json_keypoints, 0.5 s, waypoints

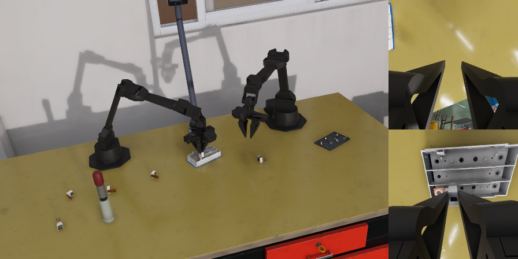R 267 -43 62, -1 0 -100, -36 93 1, 11. L 423 138 190, 15 -17 -97, 74 67 0, 23. Camera 1875 -343 1095, -86 15 -49, 23 97 -10
{"right": {"points": [267.9, -43.5, 182.3, 272.1, -57.7, 62.2, 260.9, -28.4, 62.4]}, "left": {"points": [404.3, 157.6, 307.1, 438.7, 152.2, 190.3, 406.7, 122.9, 190.3]}}

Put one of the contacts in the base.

{"right": {"points": [270.5, -42.8, 182.4, 272.4, -52.2, 62.3, 264.8, -31.8, 62.5]}, "left": {"points": [405.2, 156.7, 307.2, 439.0, 152.7, 190.0, 406.5, 122.3, 190.1]}}
